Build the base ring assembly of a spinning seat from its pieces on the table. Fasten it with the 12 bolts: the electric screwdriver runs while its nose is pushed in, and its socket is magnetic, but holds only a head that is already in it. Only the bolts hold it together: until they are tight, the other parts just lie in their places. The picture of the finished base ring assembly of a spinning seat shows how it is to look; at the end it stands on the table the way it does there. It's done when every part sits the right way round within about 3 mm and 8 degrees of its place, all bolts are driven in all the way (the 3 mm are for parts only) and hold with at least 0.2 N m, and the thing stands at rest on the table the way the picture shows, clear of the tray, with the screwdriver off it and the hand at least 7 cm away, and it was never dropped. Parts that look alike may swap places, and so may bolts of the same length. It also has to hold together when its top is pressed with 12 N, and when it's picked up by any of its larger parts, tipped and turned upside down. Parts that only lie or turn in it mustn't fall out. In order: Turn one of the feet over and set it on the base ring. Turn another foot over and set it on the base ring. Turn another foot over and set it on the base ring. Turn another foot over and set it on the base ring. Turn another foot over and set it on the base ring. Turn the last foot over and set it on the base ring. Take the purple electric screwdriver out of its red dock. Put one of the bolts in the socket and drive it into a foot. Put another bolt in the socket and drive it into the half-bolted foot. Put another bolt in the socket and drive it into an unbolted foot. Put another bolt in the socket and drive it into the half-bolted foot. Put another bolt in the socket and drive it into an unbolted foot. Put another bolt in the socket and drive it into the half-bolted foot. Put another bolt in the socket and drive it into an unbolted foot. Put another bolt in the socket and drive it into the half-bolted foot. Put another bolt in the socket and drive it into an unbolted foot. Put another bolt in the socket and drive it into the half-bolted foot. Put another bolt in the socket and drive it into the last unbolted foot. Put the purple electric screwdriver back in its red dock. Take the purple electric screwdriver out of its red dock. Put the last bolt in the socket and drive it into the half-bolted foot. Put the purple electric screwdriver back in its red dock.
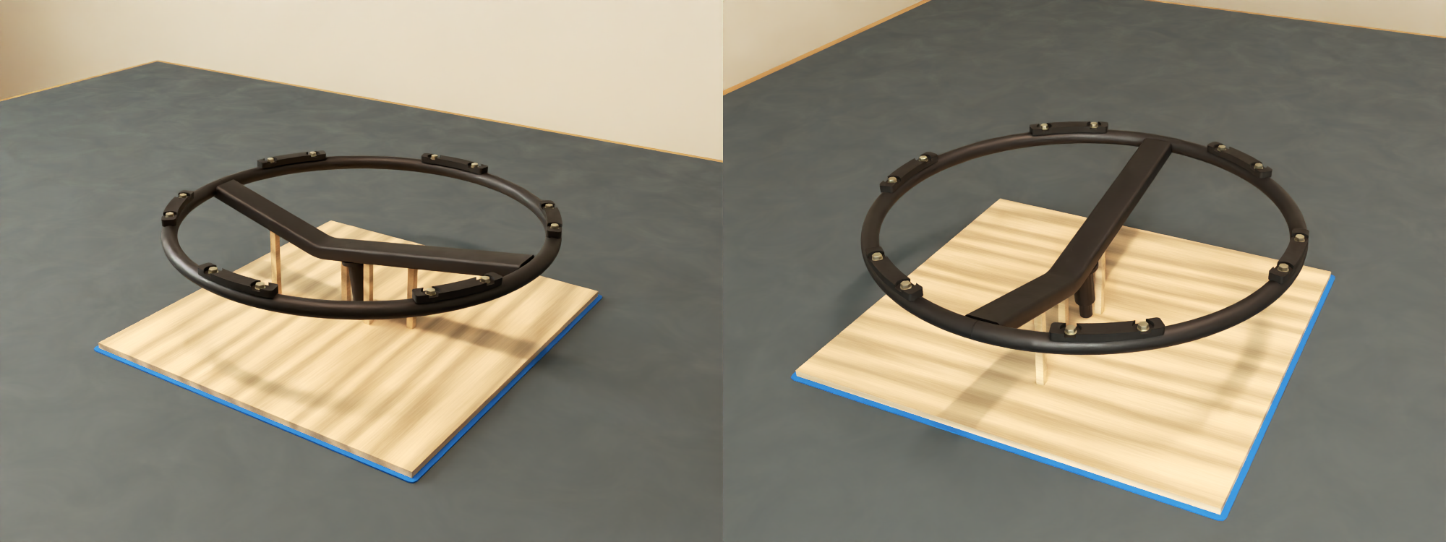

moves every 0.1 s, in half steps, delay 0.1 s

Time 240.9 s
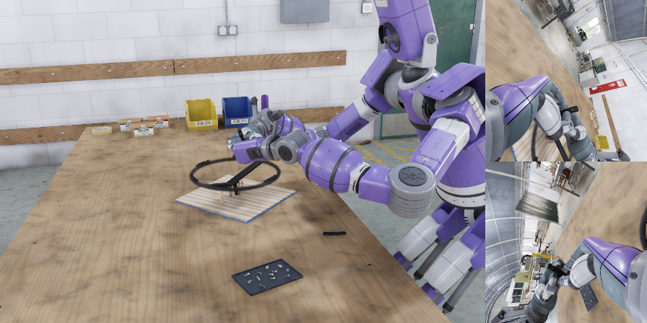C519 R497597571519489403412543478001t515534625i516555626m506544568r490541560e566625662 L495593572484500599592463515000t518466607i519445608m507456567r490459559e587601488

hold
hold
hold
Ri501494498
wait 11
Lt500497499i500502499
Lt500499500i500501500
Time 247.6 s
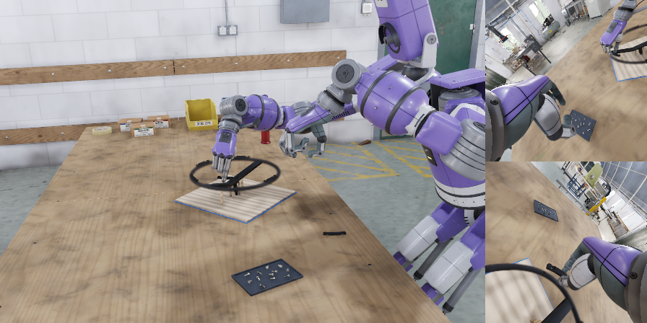C519 R480629593483599502486500401001t516534625i517555626m506544567r490541560e547600656 L532591517500600500599500488013t518473606i517433608m507456574r490460565e609573469

hold
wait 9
R501504498
R501512498
R502520501500500497500
R499526504
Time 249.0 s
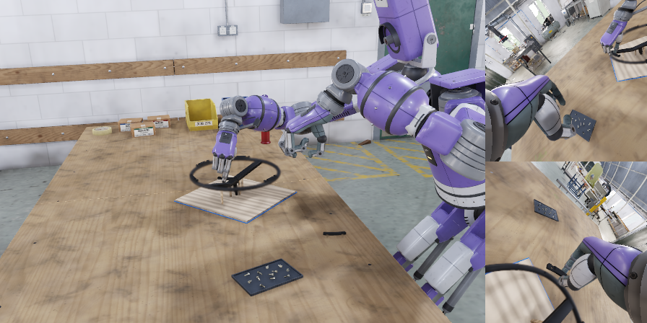C519 R480631593483599502486500401001t516534625i517555626m506544567r490541560e547601656 L532591517500600500599500488013t518473606i517433608m507456574r490460565e609573469

R497524503500500497500t500506499e500500500
R500520500500500497500
R500510500
hold
Rt501506498
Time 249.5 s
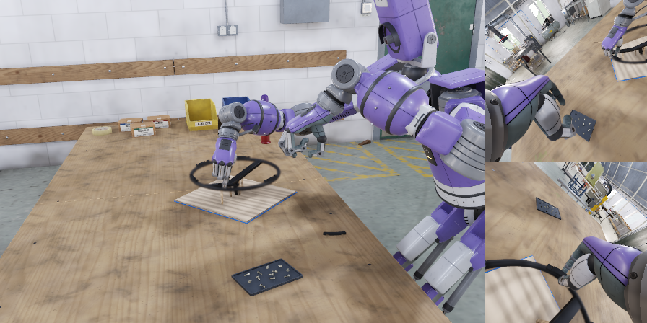C519 R480635593485599502486500401001t515534625i517555626m506544567r490541560e548602656 L532591517500600500599500488013t518473606i517433608m507456574r490460565e609573469

hold
hold
hold
hold
hold
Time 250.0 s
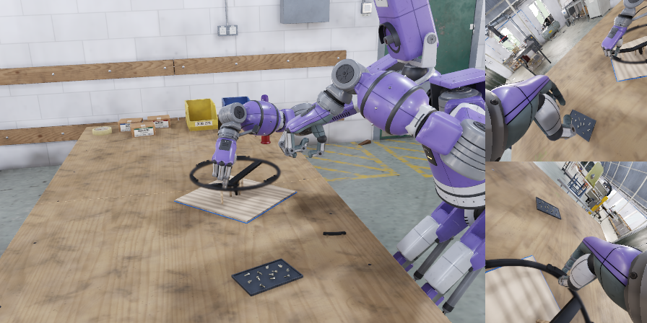C519 R480635593485599502486500401001t515534625i517555626m506544567r490541560e548602656 L532591517500600500599500488013t518473606i517433608m507456574r490460565e609573469

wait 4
R500502500
R500504500
R498506499
R498506499
R500506500
R500506500
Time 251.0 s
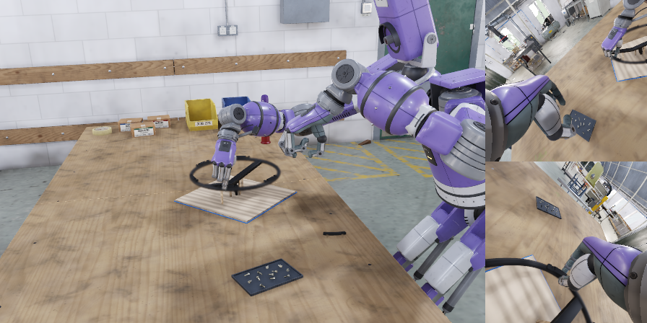C519 R480637593485599502486500401001t515534625i517555626m506544567r490541560e548602655 L532591517500600500599500488013t518473606i517433608m507456574r490460565e609573469

hold
R499502502
hold
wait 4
Rt501504499i500495498
Rt500501500i500499500
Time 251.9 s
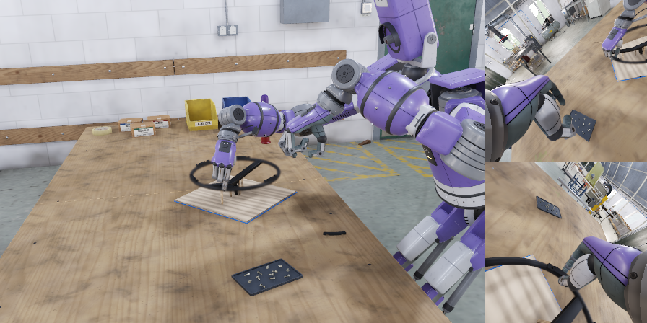C519 R480637593485599502486500401001t515534624i516555626m506544567r490541560e548602655 L532591517500600500599500488013t518473606i517433608m507456574r490460565e609573469

Rt500499500i500501500
Rt500499500i500501500
Rt500498500i500502500
Rt500497500i500502500
Rt500494500i499508500m500500501r500500501
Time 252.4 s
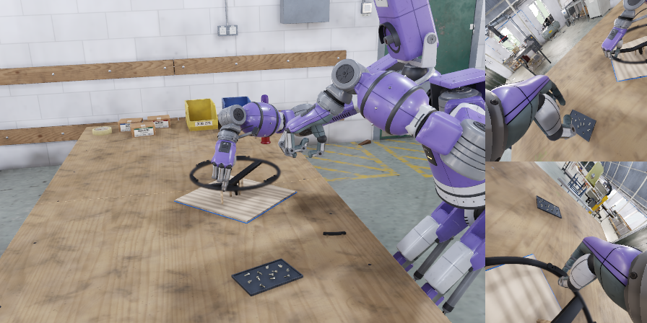C519 R480637593485599502486500401004t515531625i516558626m506544567r490541560e548602655 L532591517500600500599500488013t518473606i517433608m507456574r490460565e609573469

Ri499508499m500499503r500499503
Rt500498500m500499504r500499505
hold
Rt500501500m500500502r500500503
Rm500500502
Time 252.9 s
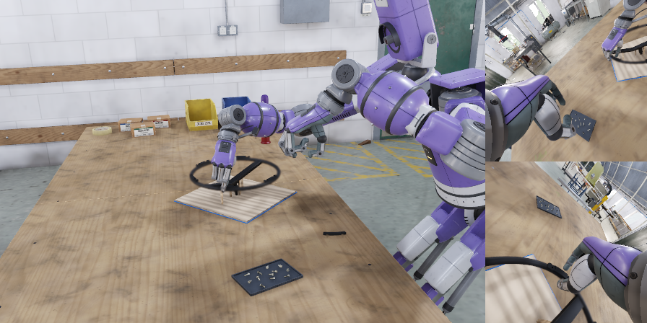C519 R480637593485599502486500401011t515528625i516566625m506542573r490540566e548602655 L532591517500600500599500488013t518473606i517433608m507456574r490460565e609573469

hold
Rm500501502
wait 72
R500498500 L500502500500502500500i500501499
R501488498 L502508507503510497500t500497500i501503499m500500499
R501476498 L504516517507520492500t500497499i501504498m500500497r500500497
R500464500 L503528530512536486500
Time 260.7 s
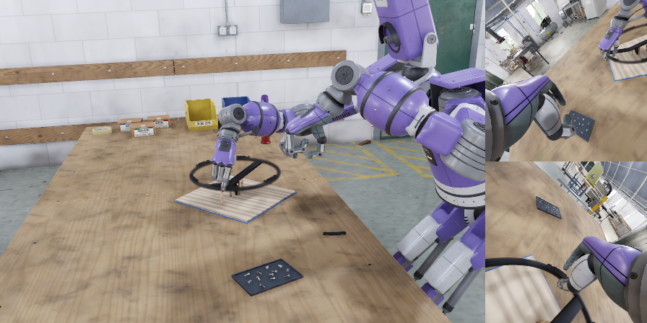C519 R480635593485599502486500401012t515528625i515566625m506543574r490540566e548601655 L533593519502600502598498481010t518471606i518436607m507456573r490460565e609573469

R499458502 L505540539516552482500t500501501i500499501m500500502r500500501
R499446502 L506552548517560480500i499498501
R500440500 L508558552519564482500e468526515
R500450500 L512560556518564489500
R498466499 L519564560515566495500
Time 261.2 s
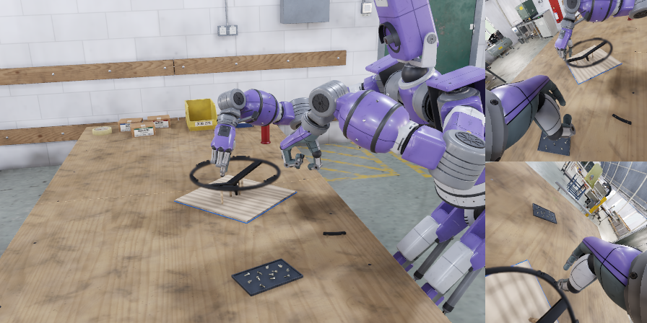C519 R480623593485599502486500401012t515528625i515566625m506543574r490540566e546597656 L535604530519598510578491439011t518472607i517435607m507456575r490460566e604578471

R498484499 L528574565514566502500
L535578566511564509500
L541584565507558517500
L545584564500552521500
L549584562496546526500
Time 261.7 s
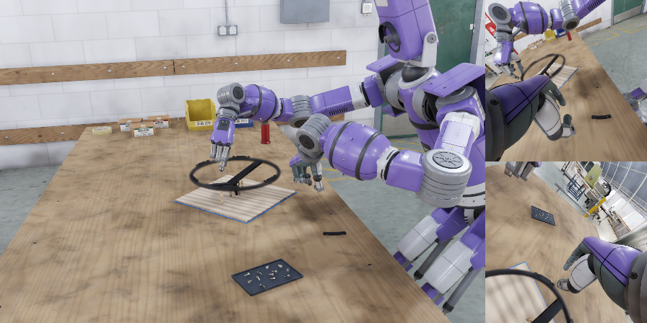C519 R480620593485599502486500401012t515528625i515566625m506543574r490540566e545594655 L545626548516599506530501405012t518472607i517435607m507456575r490460566e598592476

L549582556493542529500e506532505
L535582542496530523500
L519578524498518514500
R500498500 L506560511499508507500
L502542501
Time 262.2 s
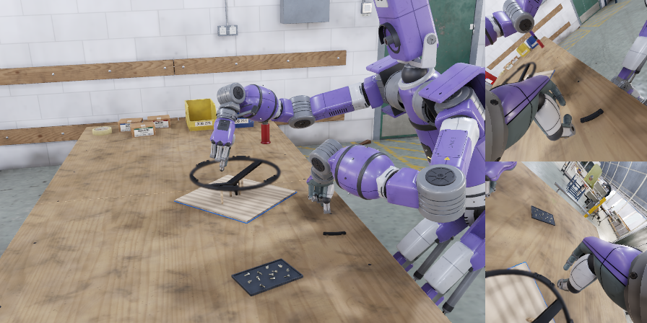C519 R480620593485599502486500401012t515528625i515566625m506543574r490540566e545595655 L552646557500600500506500400012t518472607i517435607m507456575r490460566e600600479

L498518499
hold
hold
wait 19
L506506500t500498499i500501500m500500499
L513514501t500496498i501503499m500500497r500500498
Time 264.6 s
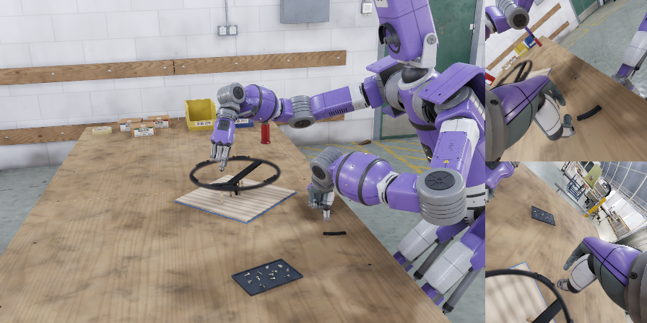C519 R480620593485599502486500401012t515528625i515566625m506543574r490540566e545595655 L552649557500600500506500400011t518472607i517435607m507456574r490460566e600601479

L527528500r500500497
L545542500500502500500t500497499i500502499m500500497
L547550501t500501501i500499501m499500502r500500502
L527546500
L508536499i500499501m500500502
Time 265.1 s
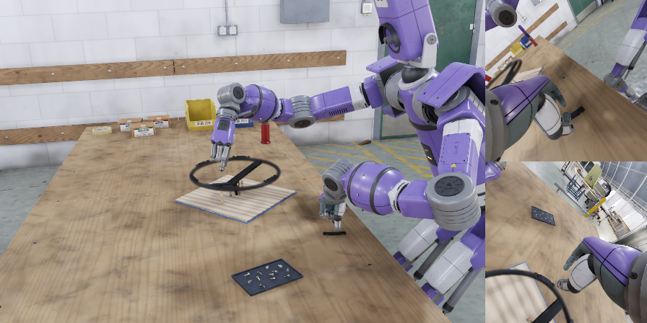C519 R480620593485599502486500401012t515528625i515566625m506543574r490540566e545595655 L560659557500600500506500400008t518469606i518436607m506456573r490460565e607604477

L503526500m500500501
L502516501
hold
hold
hold
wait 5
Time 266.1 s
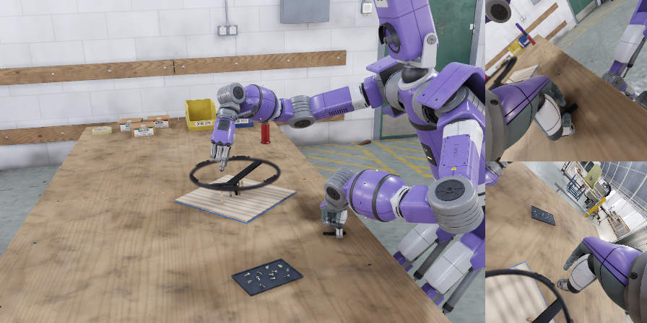C519 R480620593485599502486500401012t515528625i515566625m506543574r490540566e545595655 L561663557500600500506500400008t518470606i518436608m506457574r490460566e607605478

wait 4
L498502499
hold
L500504500
hold
L500504500498500499500
hold
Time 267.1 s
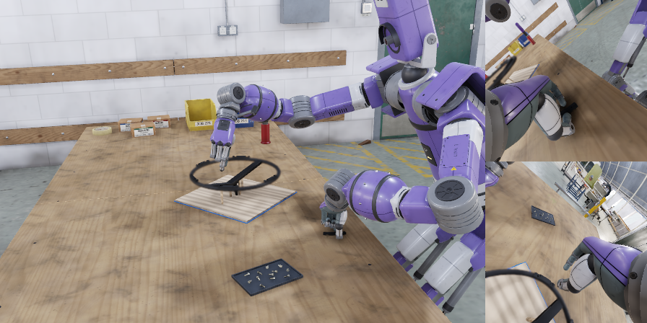C519 R480620593485599502486500401012t515528625i515566625m506543574r490540566e545595655 L561663557500600500505500400008t518470606i518436608m506457574r490460566e607606478

L500502500
L501502498
L503504500i499500500
L500500500
L500500500
Li500499501
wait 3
Lt500498500i500501500
L503500500t500495500i500505500
hold
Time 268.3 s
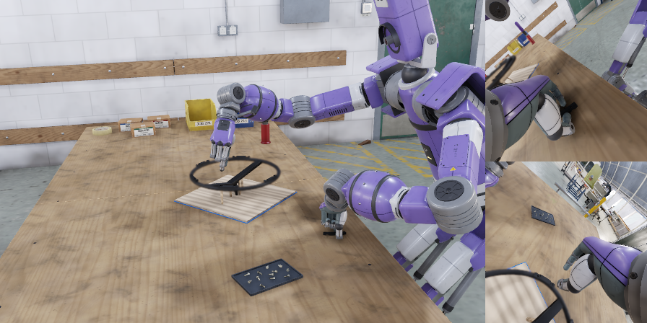C519 R480620593485599502486500401012t515528625i515566625m506543574r490540566e545595655 L561663557500600500505500400006t518468606i518437608m506457574r490460566e607606478

Li501505500
Li501505500
Lt500499500i501505500
Lt500502500i500501500
Lt500500499i500501499m500500499r500500499
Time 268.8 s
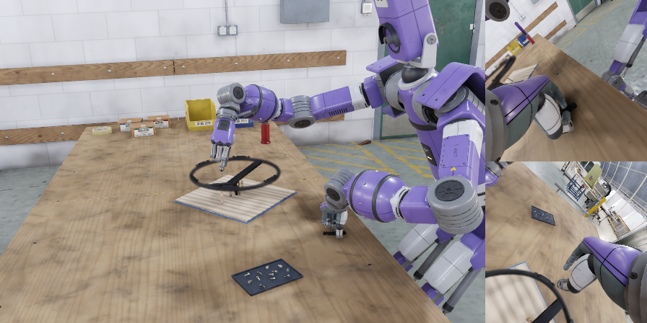C519 R480620593485599502486500401012t515528625i515566625m506543574r490540566e545595655 L561663557500600500505500400001t518466607i519443608m506457574r490460566e607606478

Lt500499498i500502498m500500497r500500497
Lt500497498i500503498
Lt500497499i500503499m500500497r500500497
Lt500498500m500500497r500500497
Lm500500497
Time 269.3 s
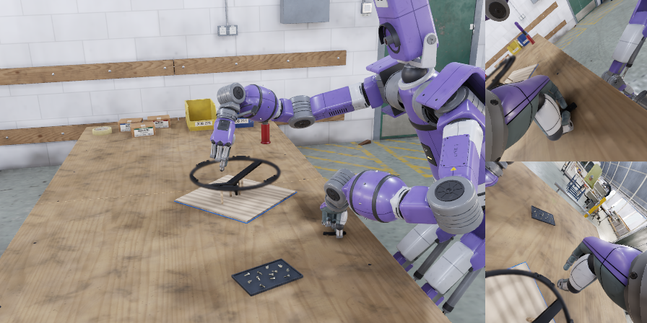C519 R480620593485599502486500401012t515528625i515566625m506543574r490540566e545595655 L561663557500600500505500400001t518465606i519443608m506456570r490459562e607606478

Lm500500497r500499498
Lt500497499i500503499r500499498
hold
Lm500499499
hold
Li501504498
hold
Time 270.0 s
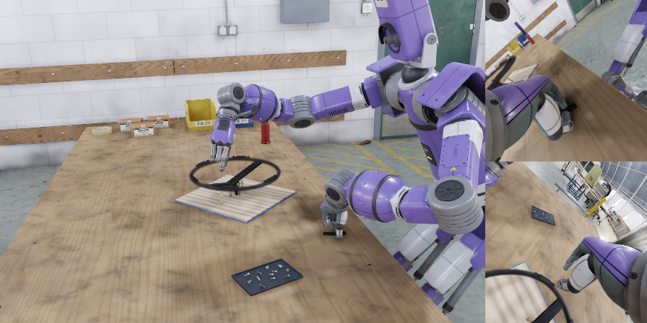C519 R480620593485599502486500401012t515528625i515566625m506543574r490540566e545595655 L561663557500600500505500400001t517465606i519444608m506455566r490459559e607606478

hold
hold
hold
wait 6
R500498500498502499500t500496500i500503500 L500498500
R500496500494506492500 L500492500
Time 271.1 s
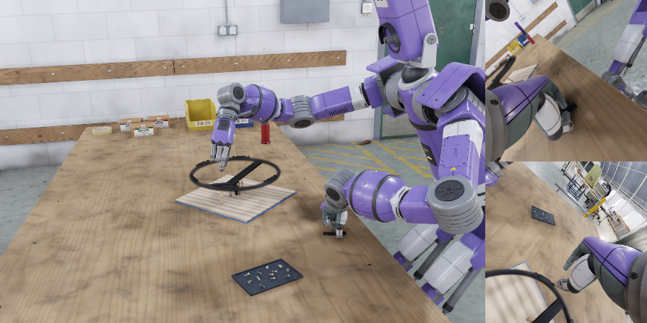C519 R480620593486599502485500401013t515527625i515567625m506543574r490540566e545595655 L561663557500600500505500400001t517465606i519444608m506455566r490459559e607606478

R503492500489514482500 L500482500
R507486501480524469500 L500470500
R509480502472532459500 L500456500
R509476502467538453500 L500432503501500498500
R509476502467538453500 L495414506503494497500
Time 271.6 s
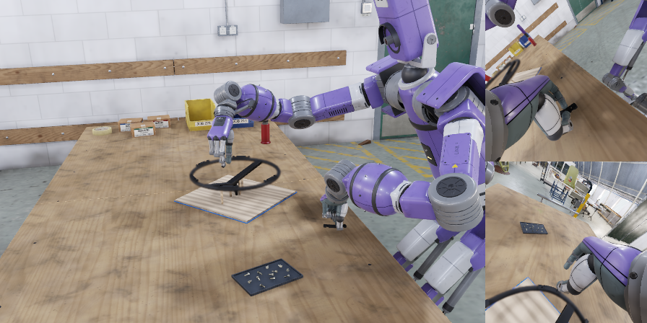C519 R483615592512598483462488408017t515524625i516569625m506544574r490540566e545595655 L561654557500600500506500400001t517466606i519444608m506455566r490459559e607602476

R510478501466540451500 L478408507508480491500
R510482501466540451500 L459414507513466485500
R511482499467538453500 L445430505520454480500
R511482499466538451500 L437442505524444476500
R513482498467538453500 L434454508525442474500e487492502
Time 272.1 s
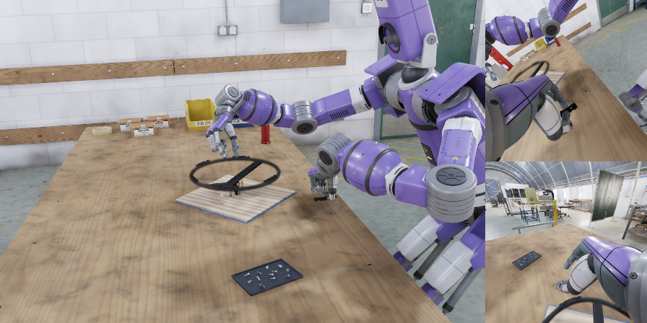C519 R486609591538575447428488432017t515524625i516569625m506544574r490540566e549602659 L551633559512598515538510408001t517466606i519444608m506455566r490459559e603598476

R513482498467538453500 L433456510525444474500
R514482496467538453500 L434456508528446474500
R515482498466538451500e539544532 L435454507532444472500
R518484497466538451500 L437456505534446471500
R520484499466538451500 L437456505535450472500
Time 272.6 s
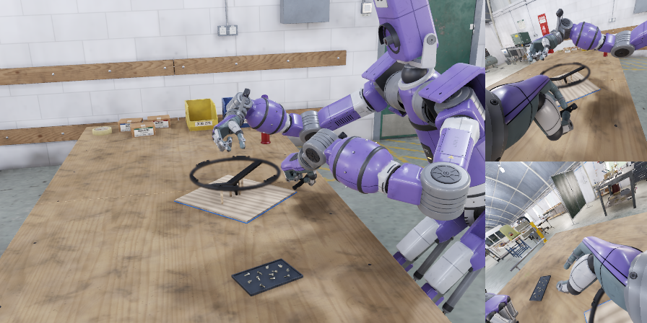C519 R490603589538537416408508462017t515524625i516569625m506544574r490540566e558613666 L534621562520585548580514441001t517466606i519444608m506455566r490459559e599598477

R518484497466538451500 L437458508536452471500
R518484492466538454500 L435460510541452469500
R518486476471532461500 L437462511542454468500
R518490465478522470500 L440466511543458469500e485504511
R514494459489512482500 L438464512546458469500
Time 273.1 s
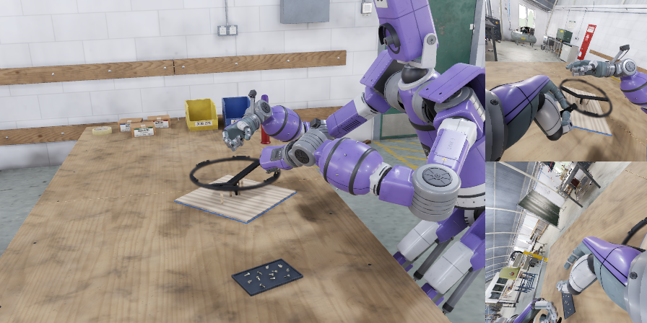C519 R494598584518502402408535484017t515524625i516569625m506544574r490540566e567622670 L518610566514557581598502482001t517466606i519444608m506455566r490459559e595599481

R508498467 L440462514546460469500
L440462517547462467500
L441462515549464469500
R500500500 L443464514549466469500
L450466512545468473500
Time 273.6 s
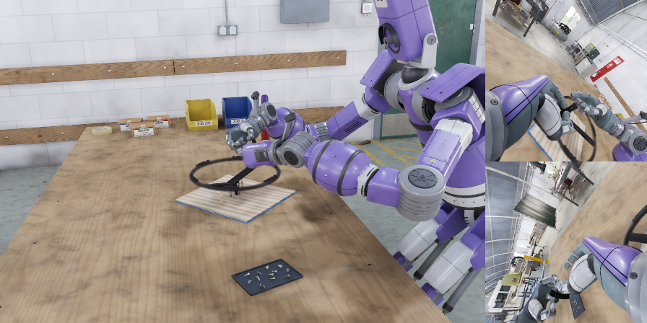C519 R495598580517501401408537485017t515524625i516569625m506544574r490540566e567623668 L502598571495516599597475509001t517466606i519444608m506455566r490459559e590602486

L464474508534476479500
L479484506522486487500
L489492501
L497498500503496497500
L500500500500498500500
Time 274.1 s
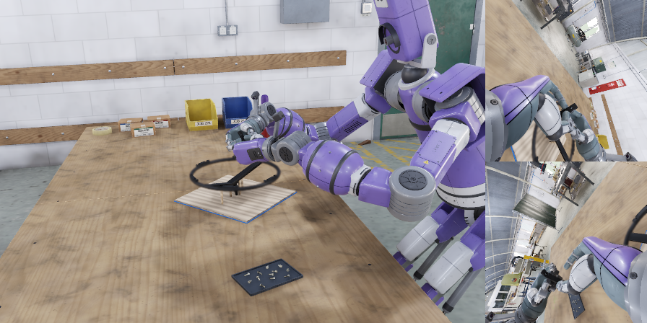C519 R495598580517501401408537485017t515524625i516569625m506544574r490540566e567623668 L496594572484500599592463515001t517466606i519444608m506455566r490459559e587603488

Lt501497499
hold
hold
Lt500497499
hold
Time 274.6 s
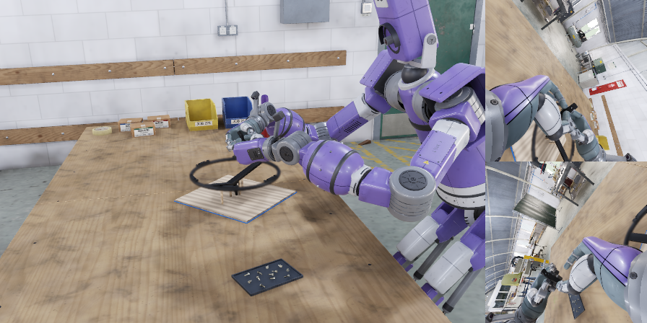C519 R495598580517501401408537485017t515524625i516569625m506544574r490540566e567623668 L496594572483500599592463515001t518466606i519444608m506455566r490459559e587603488

hold
hold
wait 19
R501500496497500500500
R501502487493500505500
R501504477491500508500
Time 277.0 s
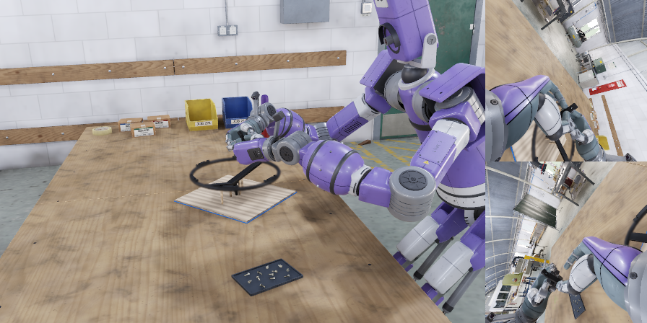C519 R495598579517499401408536484017t515524625i516569625m506544574r490540566e567624667 L496594572484500599592463515001t518466606i519444608m506455566r490459559e587603488

R505504470488498511500
R507502471489498509500
R504502477492500506500
R505500483
R502498489
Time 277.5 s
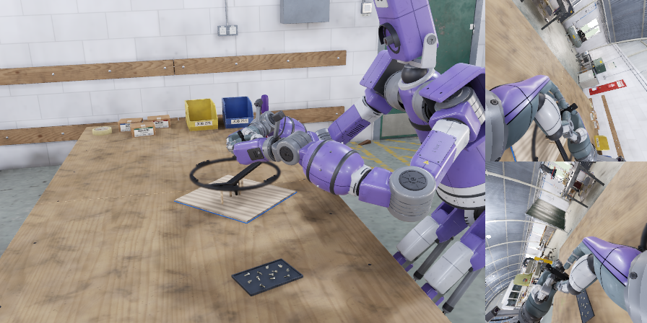C519 R496598573518493402406529481017t515524625i516569625m506544574r490540566e568628662 L496594572484500599592463515001t518466606i519444608m506455566r490459559e587603488

R502498491
hold
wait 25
Rt500506500i499496500
Rt500507500i499495500
Rt500507500i500495500
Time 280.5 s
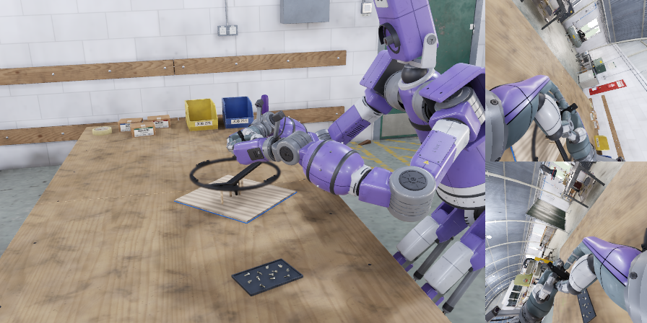C519 R497598572518493402406529481014t515527625i515567626m506544574r490540566e568628661 L496594572484500599592463515001t518466606i519444608m506455566r490459559e587603488

Rt500505500i501494500
Rt500505500i501495500
Rt500505500i501495500
Rt500500499i500495500
Rt500499499i500495500
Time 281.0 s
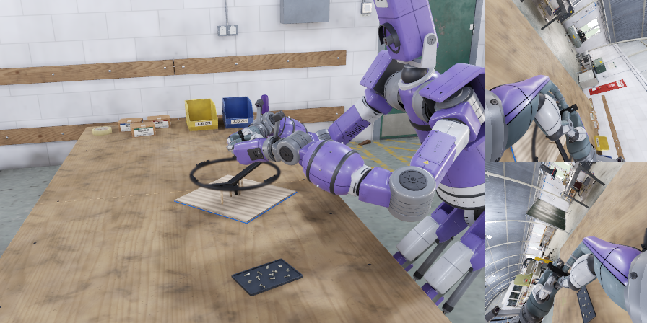C519 R497598572518493402406529481003t515534625i516559626m506544574r490540566e568628661 L496594572483500599592463515001t517466606i519444608m506455566r490459559e587603488

Ri500494500
hold
Rt501505499i501496498m500500499r500500499 Lt500496498i500502499
Rt501507499i501496498m500500497r500500497
Rt501509498i501495498
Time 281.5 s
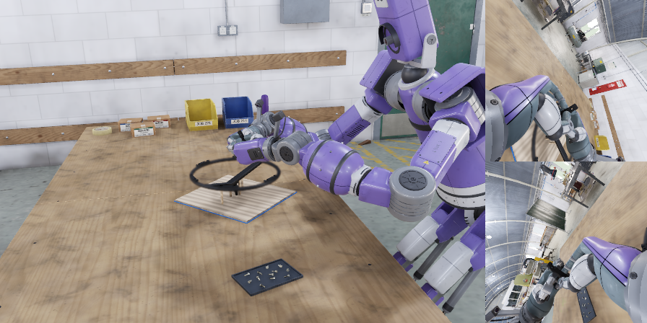C519 R497598572518493402406529481002t515532624i516555626m506544574r490540565e568628661 L496594572484500599592463515001t518466607i519444608m506455566r490459559e587603488

Rt500507499m500500497r500500497
Rm500500497r500500497
Rm500500497r500501498 Li501503498
Rm500500497r500501498
hold
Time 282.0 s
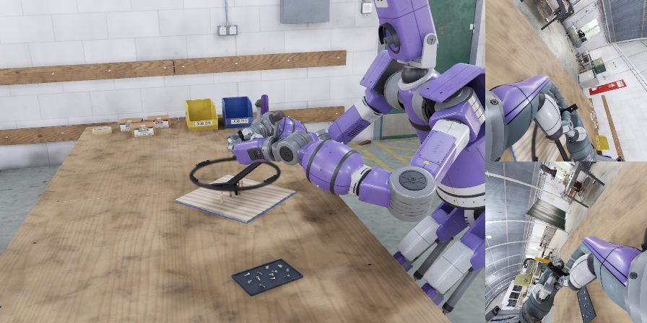C519 R497598572518493402406529481001t515534625i516556626m506544569r490541561e568628661 L496594572484500599592463515001t517465606i519444608m506455566r490459559e587603488

Rt501505498
Lt500498499i500502499
Lt500499500i500501500
Lt500501500i500499500
Lt500502500i500498500
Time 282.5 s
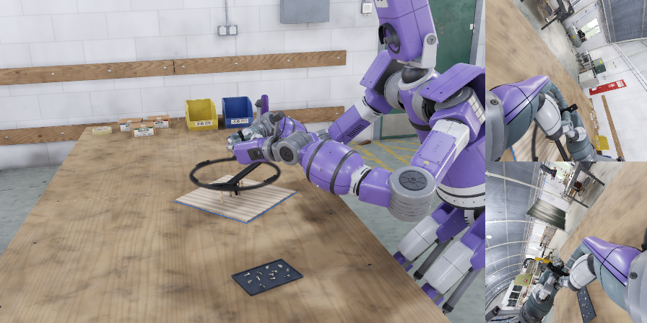C519 R497598572518493402406529481001t515534624i516555626m506544567r490541560e568628661 L496594572483500599592463515001t517465607i519444608m506455566r490459559e587603488

Lt500503500i500497500
Lt500506500i499493500m500501503r500501502
Lt500506500i499491500m500501505r500501505
Lt500504500i499493500m500500505r500501505
Lm500500504r500500504
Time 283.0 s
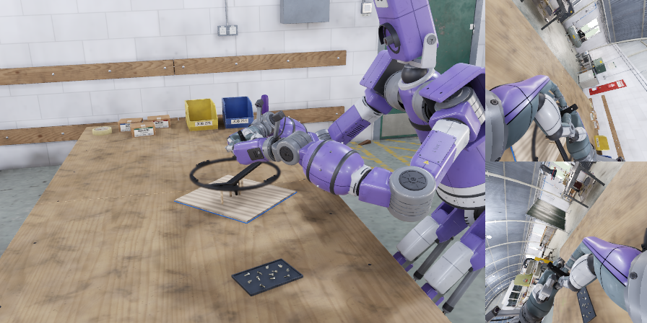C519 R497598572518493402406529481001t515534624i516555626m506544567r490541560e568628661 L496594572483500599592463515011t517472606i518435608m506457570r490460562e587603488

Lm500500503
Lr500500502
hold
Lm500500501
Rt502506499
hold
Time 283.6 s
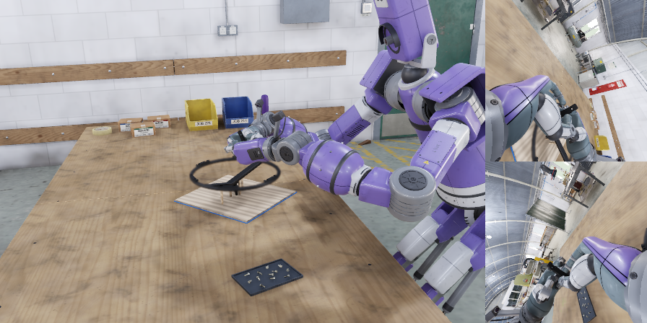C519 R497598572518493402406529481001t515534624i516555626m506544567r490541560e568628661 L496594572484500599592463515013t518473606i518433608m506456574r490460566e587603488

hold
hold
Rt500506499
hold
hold
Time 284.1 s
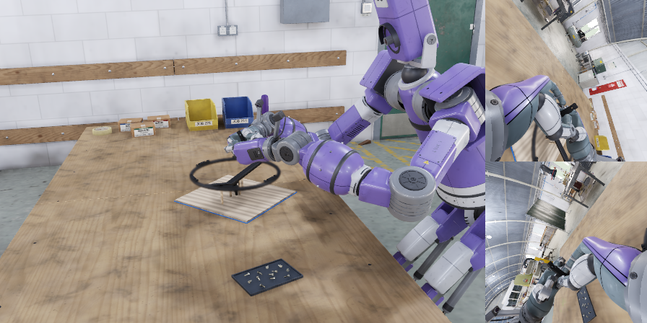C519 R497598572518493402406529481001t515534625i516555626m506544567r490541560e568628661 L496594572484500599592463515013t518473606i518433608m506456574r490460566e587603488

hold
hold
hold
Rt501506498
hold
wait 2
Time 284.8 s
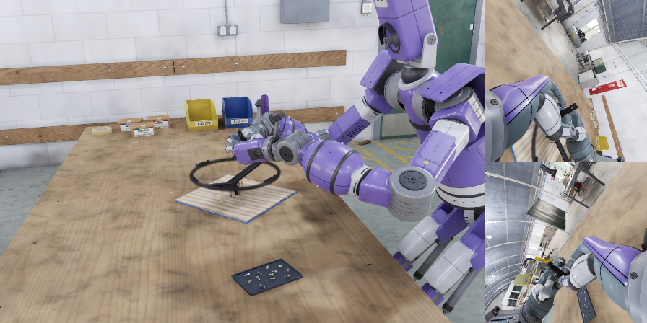C519 R497598572518493402406529481001t515534625i516555626m506544567r490541560e568628661 L496594572484500599592463515013t518473606i518433608m506456574r490460566e587603488

hold
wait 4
R500500503 L501500496
R498500514 L502500483
R496502531 L508500464497500500500
R502502555503500503500 L514500438490504502500
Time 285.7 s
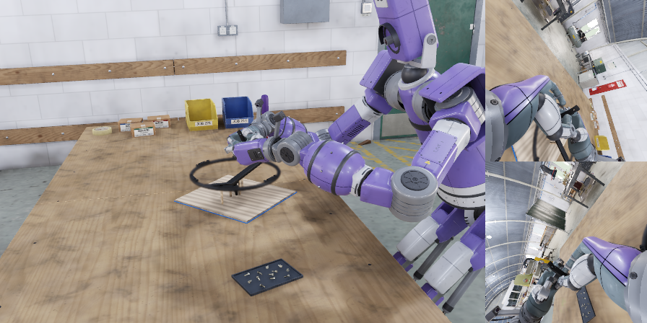C519 R496598575518493402406529481001t515534625i516555626m506544567r490541560e569628663 L496594569483501599592464516013t518473606i518433608m506456574r490460566e589603486

R512506574509500508500 L525496420478508507500
R528508583517500515500 L536490423460514513500
R542510585521500518500 L548488433444518518500
R551510590525500520500 L550486437436522518500
R553510592525500520500 L549488442434522517500
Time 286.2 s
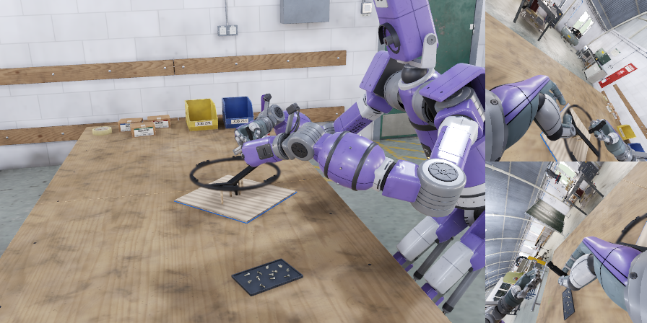C519 R504601596516510402403519486001t515534624i516555626m506544567r490541560e579625681 L506593550493536593597480515013t517473606i518433608m506456574r490460566e599593476

R548510590525500520500 L546490442434522517500
R547512592528498522500 L547492443432522517500e523448477
R545512588533496523500 L548490446433520513500
R542514588540494524500 L549490444431520511500
R537518586548492524500 L549492444431518509500
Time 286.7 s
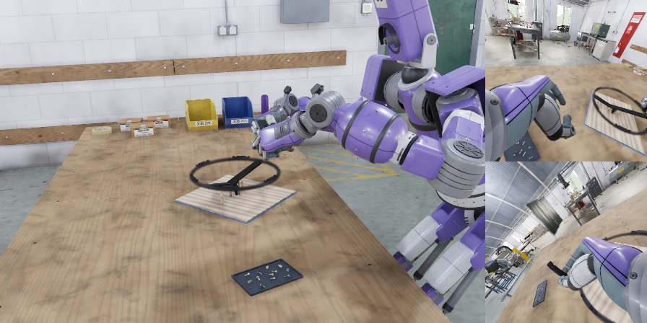C519 R516605619513539409401503488001t515534624i516555626m506544567r490541560e595615699 L519593534499582557600499503013t517473606i518433608m506456574r490460566e605581471

R531520583555492525500 L550494443431518506500
R528520578560490523500t500506498 L550494443432516504500
R521520567561488522500 L546494450438514501500
R511522555564486519500 L537496461452510500500
R503524540566486518500 L524498476469506499500
